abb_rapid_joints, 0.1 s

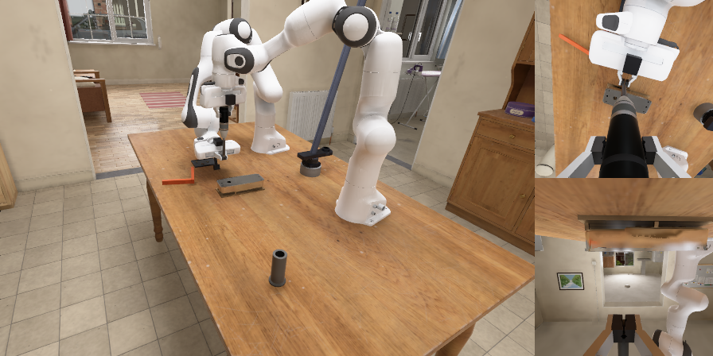R joints -11 25 25 145 97 69 10, 421 -81 116, -1 99 -16, -100 -1 1, 3. L joints 35 4 16 117 -2 59 -24, 421 -72 307, 0 0 -100, -97 -26 0, 37. Camera 879 1028 630, -47 -76 -45, -87 50 6
T_ROB_R: MoveAbsJ [-11.2,25.2,24.7,145.4,97.4,69.1,10.2], vmax, fine, tool0;
T_ROB_R: g_MoveTo 2.6;
T_ROB_L: MoveAbsJ [34.7,4.3,15.8,117.0,-1.6,59.2,-23.8], vmax, fine, tool0;
T_ROB_L: g_MoveTo 37.1;

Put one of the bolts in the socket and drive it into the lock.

T_ROB_R: MoveAbsJ [-11.2,25.0,24.8,145.5,97.4,69.3,10.3], vmax, fine, tool0;
T_ROB_R: g_MoveTo 0.1;
T_ROB_L: MoveAbsJ [34.7,4.6,15.8,117.5,-1.8,58.4,-23.7], vmax, fine, tool0;
T_ROB_L: g_MoveTo 27.1;
